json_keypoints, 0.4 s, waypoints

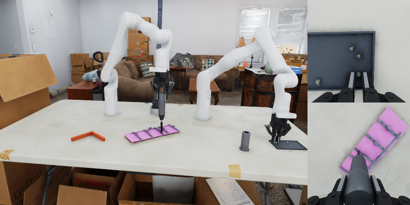R 403 75 238, 0 0 -100, -26 -97 0, 37. L 411 687 28, 0 0 -100, 6 -100 0, 11. Camera 1583 190 542, -95 -13 -28, -13 99 0
{"right": {"points": [403.2, 74.5, 357.8, 410.2, 102.1, 237.7, 395.4, 47.0, 237.8]}, "left": {"points": [410.7, 687.6, 148.2, 411.6, 671.5, 28.3, 409.8, 702.5, 28.2]}}

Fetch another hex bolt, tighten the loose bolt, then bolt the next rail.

{"right": {"points": [403.1, 74.4, 359.4, 405.3, 84.1, 239.4, 400.1, 64.8, 239.4]}, "left": {"points": [404.8, 686.8, 146.3, 405.7, 670.6, 26.4, 403.9, 701.7, 26.2]}}
